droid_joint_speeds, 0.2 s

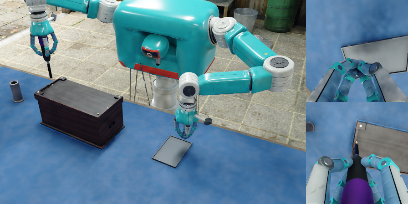R joints 97 78 -68 104 111 -100 -3, 436 -313 292, 0 1 -100, 60 80 1, 22, tips 0 -18 122, 18 0 122, 0 18 122, -18 0 122. L joints 68 66 -70 120 -98 83 98, 398 253 60, 0 0 -100, 86 50 0, 0, tips 0 5 124, 6 0 124, 0 -5 124, -6 0 124. Torso joints 368. Base. Camera 1286 547 837, -75 -36 -56, -43 90 0

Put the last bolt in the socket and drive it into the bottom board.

[0.00, 0.00, 0.00, 0.00, 0.00, 0.00, 0.00, 0.94, 0.000, 0.000, 0.000, 0.000, 0.000, 0.000, 0.000, 0.000, 0.000, 0.000, 0.000, 0.000, 0.00, 0.01, 0.01, 0.01, 0.01, 0.00, 0.00, 1.00, 0.000, 0.000, 0.000, 0.000, 0.000, 0.000, 0.000, 0.000, 0.000, 0.000, 0.000, 0.000, 0.000, 0.000, 0.000, 0.00]
